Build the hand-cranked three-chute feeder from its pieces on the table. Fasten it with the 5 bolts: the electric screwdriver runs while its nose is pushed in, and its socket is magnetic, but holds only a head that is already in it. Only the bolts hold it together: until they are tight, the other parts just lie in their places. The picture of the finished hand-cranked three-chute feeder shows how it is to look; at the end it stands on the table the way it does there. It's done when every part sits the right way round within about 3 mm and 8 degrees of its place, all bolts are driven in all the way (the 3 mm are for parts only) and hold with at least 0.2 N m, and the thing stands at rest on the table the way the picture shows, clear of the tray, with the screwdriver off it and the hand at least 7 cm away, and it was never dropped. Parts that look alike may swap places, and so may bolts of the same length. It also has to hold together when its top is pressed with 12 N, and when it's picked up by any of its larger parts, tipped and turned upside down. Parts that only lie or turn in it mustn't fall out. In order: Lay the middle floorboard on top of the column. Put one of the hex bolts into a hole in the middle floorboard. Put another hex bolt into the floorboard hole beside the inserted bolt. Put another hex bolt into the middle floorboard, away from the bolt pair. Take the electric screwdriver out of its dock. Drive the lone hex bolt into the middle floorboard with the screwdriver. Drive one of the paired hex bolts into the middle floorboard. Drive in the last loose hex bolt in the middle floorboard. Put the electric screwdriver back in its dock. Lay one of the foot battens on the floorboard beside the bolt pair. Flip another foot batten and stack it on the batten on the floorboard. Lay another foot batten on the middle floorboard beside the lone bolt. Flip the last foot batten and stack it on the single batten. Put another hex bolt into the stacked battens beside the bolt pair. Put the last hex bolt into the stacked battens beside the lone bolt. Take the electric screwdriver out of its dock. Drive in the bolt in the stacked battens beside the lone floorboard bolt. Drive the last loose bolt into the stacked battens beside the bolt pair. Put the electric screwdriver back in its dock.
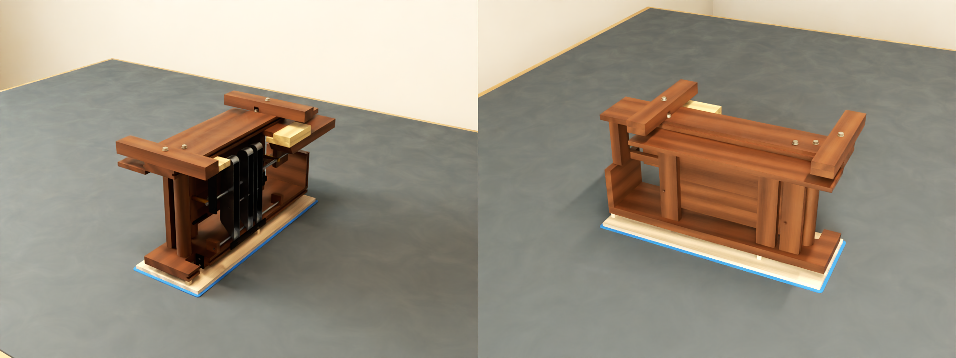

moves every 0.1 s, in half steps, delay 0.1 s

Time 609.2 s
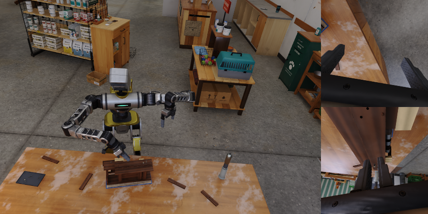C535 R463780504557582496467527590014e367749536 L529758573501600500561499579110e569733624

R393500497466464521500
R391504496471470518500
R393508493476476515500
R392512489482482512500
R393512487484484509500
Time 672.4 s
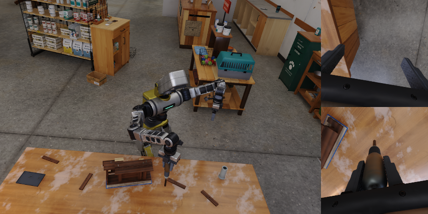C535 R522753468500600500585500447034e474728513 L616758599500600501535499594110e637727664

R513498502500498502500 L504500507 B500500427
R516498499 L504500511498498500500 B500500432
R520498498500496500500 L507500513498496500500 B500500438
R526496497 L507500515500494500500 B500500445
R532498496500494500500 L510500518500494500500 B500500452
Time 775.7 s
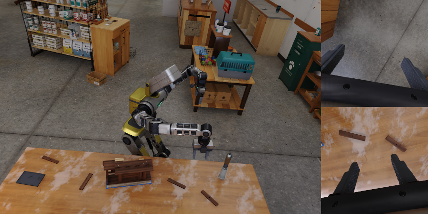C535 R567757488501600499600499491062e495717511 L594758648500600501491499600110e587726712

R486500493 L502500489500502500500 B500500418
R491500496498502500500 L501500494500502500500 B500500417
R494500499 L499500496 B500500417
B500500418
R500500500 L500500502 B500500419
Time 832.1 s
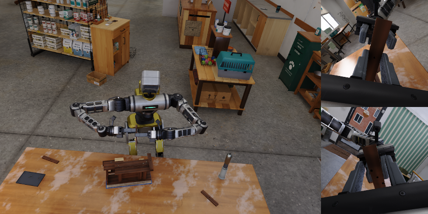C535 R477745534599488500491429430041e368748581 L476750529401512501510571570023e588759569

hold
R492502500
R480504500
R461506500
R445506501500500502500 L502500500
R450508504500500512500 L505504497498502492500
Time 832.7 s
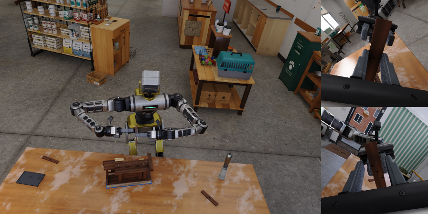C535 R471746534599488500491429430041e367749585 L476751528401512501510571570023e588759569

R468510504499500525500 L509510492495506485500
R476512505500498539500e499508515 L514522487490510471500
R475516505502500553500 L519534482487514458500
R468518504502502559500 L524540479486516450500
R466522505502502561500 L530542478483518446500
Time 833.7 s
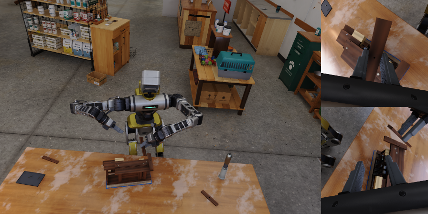C535 R451754537570571499549450429041e367747585 L489767519439579512574551543023e575735563

R458514506500502561500 L540534474483516446500
R456512507501500563500 L540536474483518446500
R453510508502500561500 L535534472483518446500
R456508507501500555500e522460465 L532530477485514454500
R464506505501500547500 L523524483489512464500
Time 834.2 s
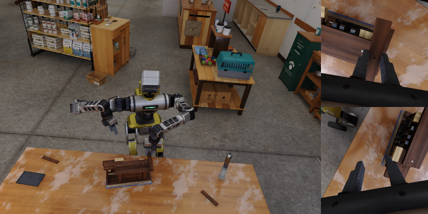C535 R439757538521598499567485428041e372737573 L500776512486599504596513524023e560725561

R478504502500500533500 L514528491493508477500
R488504500502500518500 L505536495
R496502501502500508500 L502532500498500498500
R500500500 L500524502
L500514500500500500500
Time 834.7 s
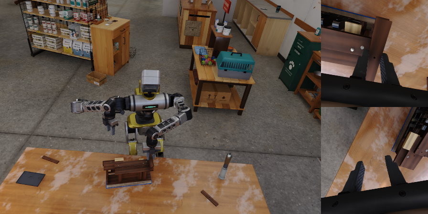C535 R435758539500600500569500427041e375732568 L503784510500600499598500519023e555725560

hold
L500500500
hold
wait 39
L500502500
L500506500
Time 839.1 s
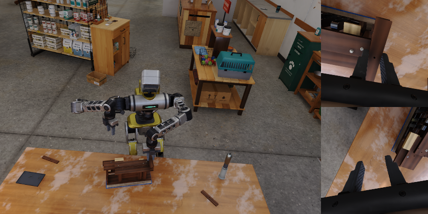C535 R435758539500600500569500427041e375732568 L503785510500600500598500519023e555726559

L498510500
L498510500500502498500
L498508500
L498506500
L500506500
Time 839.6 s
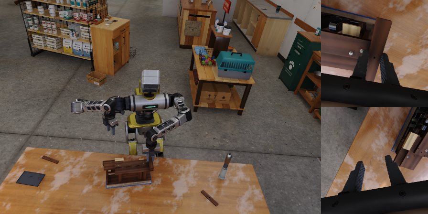C535 R435758539500600500569500427041e375732568 L502787510501600499598499519023e555727559

L500506500
L500508500
L500506500
L500508500
hold
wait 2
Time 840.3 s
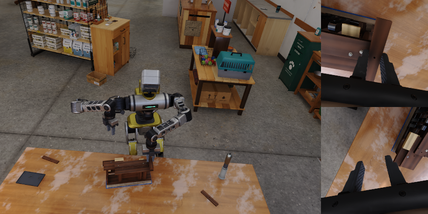C535 R435758539500600500569500427041e375732568 L502788510501600499598500519023e555727559

hold
hold
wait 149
L500508500500500500515
hold
hold
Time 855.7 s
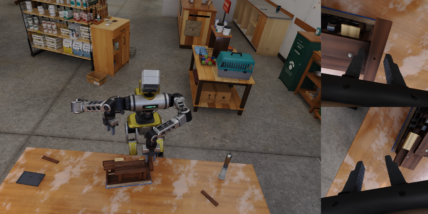C535 R435758539500600500569500427041e375732568 L502789510501600500598500519038e555728559

hold
R498500500 L500496500
R496502499 L500488500
R488508500500504500500 L502476500
R471518500500508500500 L504462501500498500500
R451526498500514500500 L509456506500496500500
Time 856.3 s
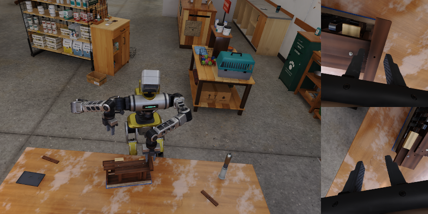C535 R434758539500600500568500427041e375733569 L502786510500600499598500519038e555727559

R430536496500520500500 L522466518500490500500
R416542497500524500500 L537480533500482500500
R410546500500524500500 L555484548502472500500
R408546500500524500500 L567482558502464500500
R406544499500526502500 L572480561500460500500e582468545
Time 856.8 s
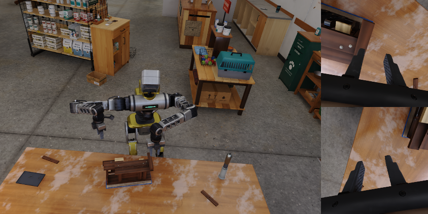C535 R412770538501600500552500414041e366747587 L512778519501600500594500535038e570719565

R404544499498526502500 L572478563500458500500
R406546499498526502500 L574476563502458500500
R406548499500526500500e495512558 L573476561502458500500
R404550499500524500500e497492556 L573476561502458500500
R402550499498524502500e498482549 L574474565502458500500
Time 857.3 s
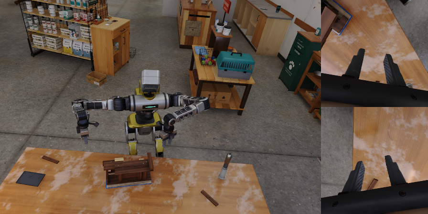C535 R389781538501600500532500405041e365752601 L530772533501600499576500565038e587713577

R405548497498526502500 L578474564502458500500e564490577
R407548494500526500505 L580476563502458500500
R405548497498526500500 L582476561502458500500
R404548499498526502500e501504506 L582478563502458500500
R405548497500524502500 L580478563502458500500
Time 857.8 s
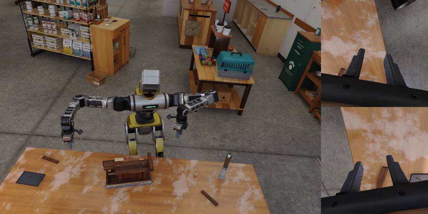C535 R363794538501600500508500400046e364749609 L551765551500600499545500589038e605712598

R409548494500524500500 L576476564502458500500
R411546494498526500500 L577480568502458500500e537534592
R415544493498526502500 L579484568502460500500
R415542493498524502500 L569486558502466500500
R415540493498524500500 L555488542502472498500
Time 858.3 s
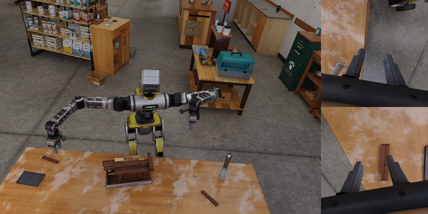C535 R338807538500600501484501401046e364749604 L572760569500600500508500600038e617721623

R425536493498522500500 L536492525502482498500
R442528493500516502500 L519494513
R462516493500510502500 L509498504502496500500
R480508494
R493504497498502500500 L500500500500500500500
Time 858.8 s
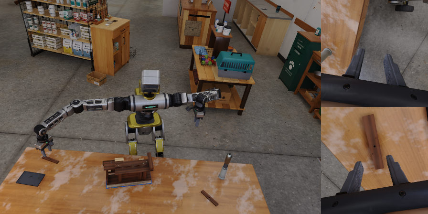C535 R320815537500600501468501405046e365748592 L580758575500600500494500600038e619727631

hold
hold
hold
hold
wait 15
R500504500
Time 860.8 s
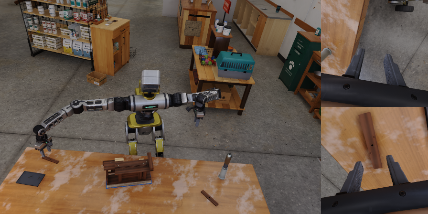C535 R319816536500600500467500406046e366748591 L580758575500600500494500600038e619727631

R502514502
R504530501
R504548501
R504554499
R502542500
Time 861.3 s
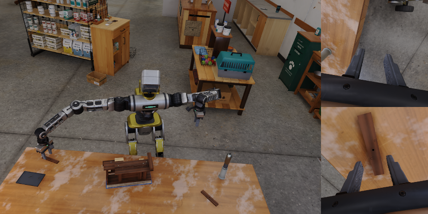C535 R320825537500600500467500406046e366749588 L580758575500600500494500600038e619727631

R500526500
R498516500
R498510500
hold
hold
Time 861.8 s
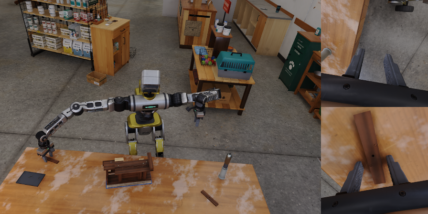C535 R320830537500600500467500406046e367749586 L580758575500600500494500600038e619727631

R500498500500500500460
R500500500500500500460
R500500500500500500475
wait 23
R500498500
R500486500
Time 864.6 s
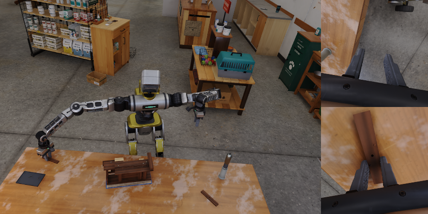C535 R320829537500600500467500406023e367749586 L580758575500600500494500600038e619727631

R502470500
R502458502500502498500
R506450501
R520448496500508500500
R533446489500514500500e494506532
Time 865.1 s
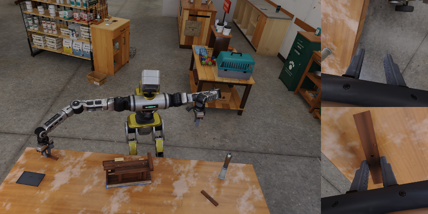C535 R321819537500600499466500406023e366748591 L580758575500600500494500600038e619727631

R546438485500518500500 Le498496502
R554426483502522500500e497504525
R558420482502524500500
R560422482502524500500
R567426480500524500500
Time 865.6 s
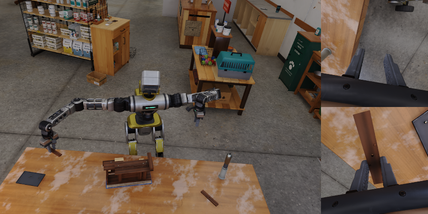C535 R336798532500600500446500416023e364749598 L580758575500600500494500600038e619727631

R576434483500522500500
R586450481500520498500
R593466477502518498500
R596476472502514498500
R598482472500512498500
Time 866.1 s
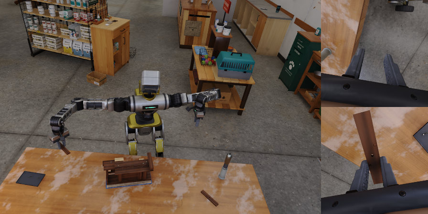C535 R357786527499600500433500426023e365748597 L580758575500600500494500600038e619727631

R599486476500514498500
R598488478500514500500
R600488478502514500500
R599486476502514500500
R601488474500512498500e514486448
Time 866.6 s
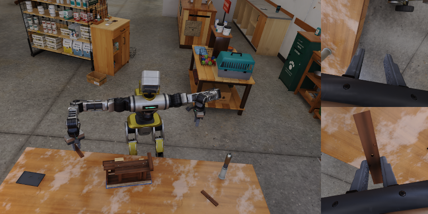C535 R384782520499600500424500435023e366747589 L580758575500600500494500600038e619727631

R601490474500512498500
R603488473500514500500e522480438
R602486471500514500500 Le500502500
R598486472500514498500e532480434
R595488477500516498500 Le500504498
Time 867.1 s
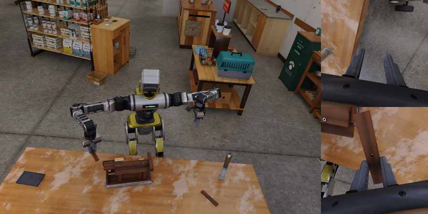C535 R412779513500600500417500445023e372744572 L580758575500600500494500600038e619726631

R594492479500522500500e539476441
R594502481500528500500
R597502476498534500500
R595510477500534500500e556488442
R580510480500530498500
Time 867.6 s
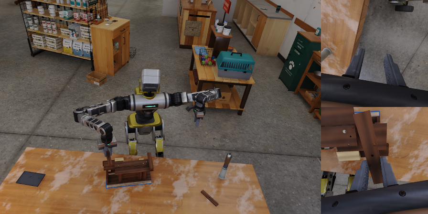C535 R438778507499600500406499467023e383739555 L580758575500600500494500600038e619726631

R558512486500524498500
R533524493500514500500
R514536497
R502532500
R500524500
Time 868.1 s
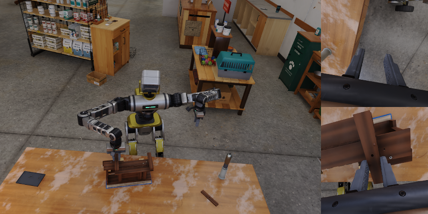C535 R449785504499600500402500481023e392739547 L580758575500600500494500600038e619727631

R500512498
hold
hold
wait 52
R500504502
R500508502
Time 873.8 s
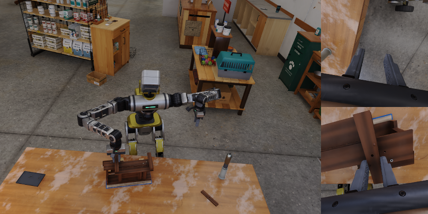C535 R449787504500600500402500481023e391740547 L580758575500600500494500600038e619727631

R500510500502500500500
R500508500
hold
R500502502500498500500
hold
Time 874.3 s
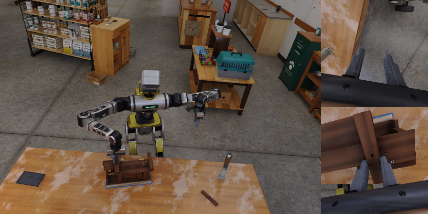C535 R449788504500600501402500481023e391741547 L580758575500600500494500600038e619727631

hold
hold
hold
hold
hold
hold
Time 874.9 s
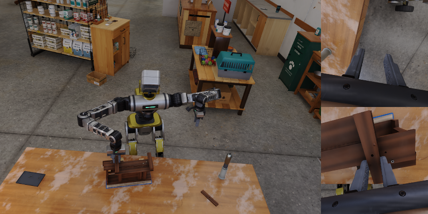C535 R449789504500600501402500480023e391741547 L580758575500600500494500600038e619727631

R500502498
hold
R500502498
R500504498
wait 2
R500506498
R500508498
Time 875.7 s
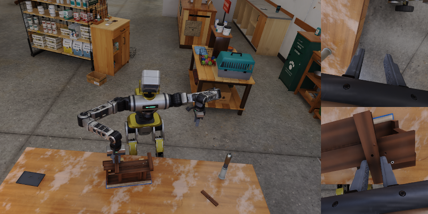C535 R449789504500600501402500480023e391741547 L580758575500600500494500600038e619727631

R500510500
R498512500
hold
R496510499
R496512499
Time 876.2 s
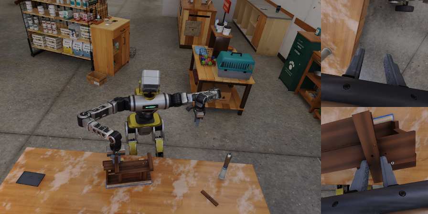C535 R449789504500600500402500480023e391741547 L580758575500600500494500600038e619727631

R498512498
R498512498
hold
hold
hold
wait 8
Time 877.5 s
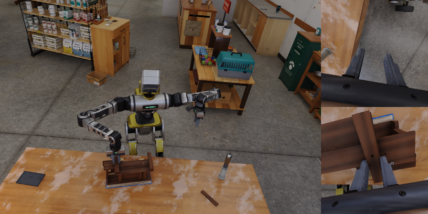C535 R448789504500600501402501480023e391741547 L580758575500600500494500600038e619727631

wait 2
R498510498
R500506500
R500502500
R500498500
R502496500
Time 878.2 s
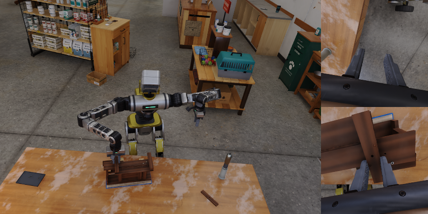C535 R448789504500600501402500480023e391741547 L580758575500600500494500600038e619727631

hold
hold
R500502500
R500504502
R500506502
R500508502
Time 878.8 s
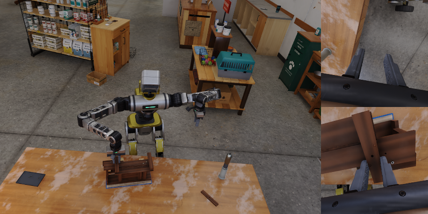C535 R449789504500600501402500480023e391741547 L580758575500600500494500600038e619727631

R500510500
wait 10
R500510502
hold
R500510502502500500500
hold
hold
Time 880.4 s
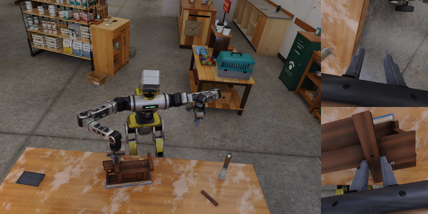C535 R448789504500600500402500480023e391741547 L580758575500600500494500600038e619727631

hold
R500508500
R500502500
R500498498
R500496498
R500496500
R500500500
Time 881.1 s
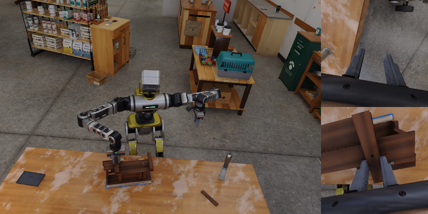C535 R448789504500600501402500480023e391741547 L580758575500600500494500600038e619727631

R500504500
R498508500
R498510500
R498510500
R498512500
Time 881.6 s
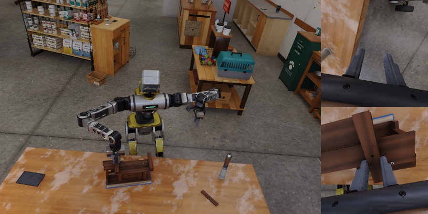C535 R448789504501600501402501480023e391741548 L580758575500600500494500600038e619727631

hold
hold
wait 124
R500508502499502504500
R500506502501502504500
hold
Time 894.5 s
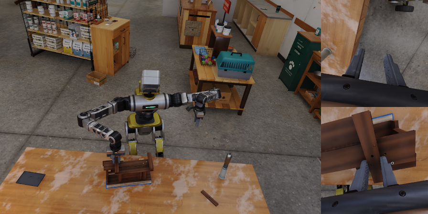C535 R448789504499600500402499480023e391741547 L580758575500600500494500600038e619727631

R500506502504500501500
R500506502507500503500
R500506500507500503500
R500508500506500501500
R500508500506500501500
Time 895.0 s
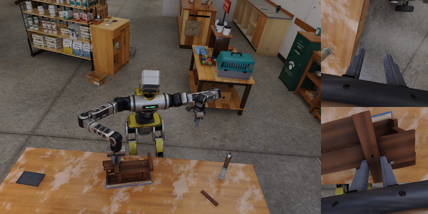C535 R448789504498600505402499481023e393741546 L580758575500600500494500600038e619727631

R498508500
R498508500502500502500
hold
hold
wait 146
R498508500502500502514
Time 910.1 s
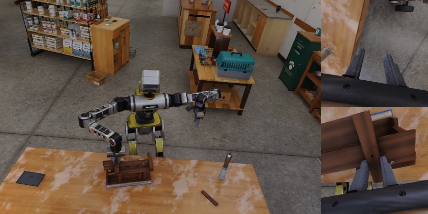C535 R448789504498600507402499481023e394741546 L580758575500600500494500600038e619727631

hold
hold
R500496502 L503502495
R498480502500498500500 L504506487500502498500
R496456511498494500500 L507518472499508496500
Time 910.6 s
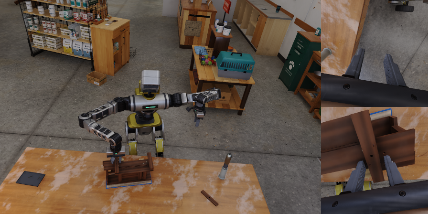C535 R448789504497600508402499481037e394741545 L580758574500600500494500600038e619727631

R493442524498486500500e486474513 L510532457497514495500
R481438549498470498500 L512544438496518491500
R470440571497456496500 L513550424496522489500
R462442585497448496500 L511554414496526489500
R465442589497446496500 L512558410494526489500
